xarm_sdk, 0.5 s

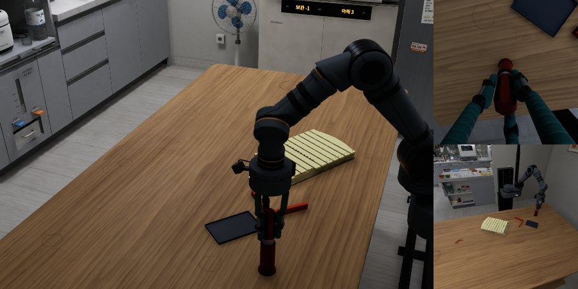R 474 280 130, 0 0 -100, 53 -85 0, 34. Base. Camera 192 1249 945, 34 -80 -49, -92 -39 -2
arm.set_servo_cartesian([473.9, 280.3, 130.0, 179.8, 0.1, 31.7])
arm.set_gripper_position(227)
base.move(0.0, 0.0, 0.0)

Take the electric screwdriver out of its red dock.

arm.set_servo_cartesian([473.5, 279.4, 139.3, 179.8, 0.0, 31.8])
arm.set_gripper_position(131)
base.move(0.0, 0.2, 0.0)
